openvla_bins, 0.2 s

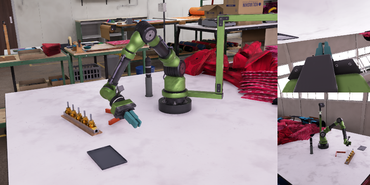R -8 126 1248, 59 60 -54, 76 -19 62, 8. Camera 540, -4 -96 -29

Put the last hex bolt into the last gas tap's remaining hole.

104 105 128 129 123 158 1
